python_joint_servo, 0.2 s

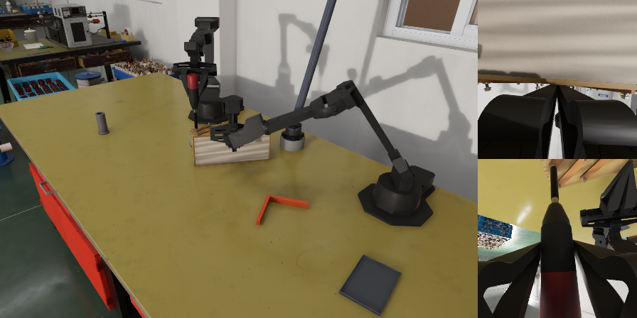R joints 45 -14 110 2 36 -2, 364 -156 269, 51 55 -66, -72 69 1, 36. L joints 49 38 77 78 71 -111, 276 -64 135, -56 -77 -31, 81 -59 -1, 0. Camera 1002 781 664, -58 -64 -50, -74 67 1
right.servo_j([0.793, -0.243, 1.911, 0.029, 0.627, -0.028])
right.gripper.move(0.036)
left.servo_j([0.851, 0.666, 1.352, 1.369, 1.247, -1.943])
left.gripper.move(0.000)

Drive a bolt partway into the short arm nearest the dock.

right.gripper.move(0.026)
